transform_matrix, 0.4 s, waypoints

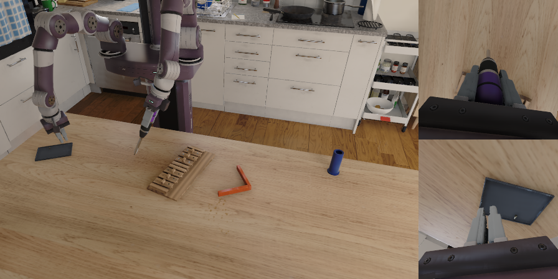R 439 -282 73, -20 -6 -98, 79 -60 -12, 9. L 449 136 225, 14 -39 -91, -98 6 -18, 35. Base. Camera 1397 602 876, -79 -19 -58, -23 97 0
right matrix: 0.584 0.787 -0.197 0.439 0.794 -0.605 -0.061 -0.282 -0.167 -0.121 -0.978 0.073; gripper: 0.009
left matrix: -0.126 -0.982 0.139 0.449 -0.918 0.062 -0.392 0.136 0.377 -0.177 -0.909 0.225; gripper: 0.035
base: 0.000 0.000 0.000

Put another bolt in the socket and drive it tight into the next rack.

right matrix: 0.740 0.639 -0.212 0.433 0.615 -0.770 -0.173 -0.359 -0.273 -0.002 -0.962 0.054
left matrix: 0.116 -0.989 0.087 0.468 -0.962 -0.134 -0.238 0.158 0.247 -0.056 -0.967 0.233; gripper: 0.026
